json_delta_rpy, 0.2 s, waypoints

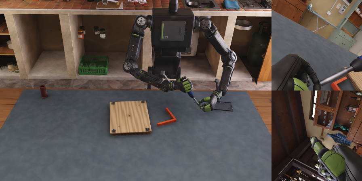R 484 103 295, 0 87 49, 99 -8 15, 0, tips 65 95 80, 22 42 66, 5 42 71, -12 39 72, -29 44 70. L 479 156 80, 7 -94 -32, -100 -7 -1, 0, tips 18 -39 106, 19 -52 108, 7 -43 72, -10 -41 64, -22 -39 57. Base. Camera 1916 -252 1201, -82 0 -57, 0 100 1

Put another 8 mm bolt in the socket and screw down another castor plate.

{"right": {"position": {"x": -1.1, "y": 0.1, "z": 1.5}, "rotation": {"roll": 0.1, "pitch": 0.1, "yaw": 0.1}, "thumb": {"thumb_x": -0.6, "thumb_y": 0.3, "thumb_z": -0.8}, "index": {"index_x": 0.0, "index_y": 0.5, "index_z": -3.5}, "middle": {"middle_x": 0.1, "middle_y": 0.9, "middle_z": -5.0}, "ring": {"ring_x": 0.6, "ring_y": 0.9, "ring_z": -4.3}, "little": {"little_x": 0.0, "little_y": -0.3, "little_z": -1.4}}, "left": {"position": {"x": -1.1, "y": -0.4, "z": -0.3}, "rotation": {"roll": 0.4, "pitch": -0.2, "yaw": 0.0}, "thumb": {"thumb_x": 0.1, "thumb_y": -0.9, "thumb_z": -0.4}, "index": {"index_x": 0.1, "index_y": 0.0, "index_z": -0.6}, "middle": {"middle_x": -0.1, "middle_y": -0.1, "middle_z": 0.3}, "ring": {"ring_x": 0.0, "ring_y": 0.0, "ring_z": 0.2}, "little": {"little_x": 0.7, "little_y": 0.0, "little_z": -0.2}}, "base": {"forward": -0.1, "left": 0.0, "turn_left": 0.0}}
